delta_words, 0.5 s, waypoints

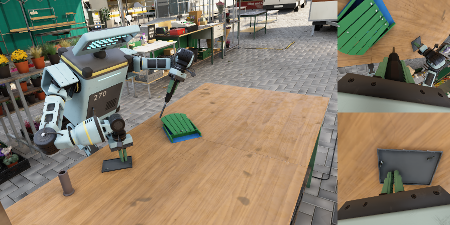R -292 709 1036, 0 100 0, -91 0 -42, 6. L -30 463 1299, -46 85 -26, -47 -47 -75, 32. Base. Camera 1484, -4 41 91, 100 9 0

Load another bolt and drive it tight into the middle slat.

R right 1 near 1 tipaway 0 open 15 L up 1 tipaway 0 close 32 B500500500
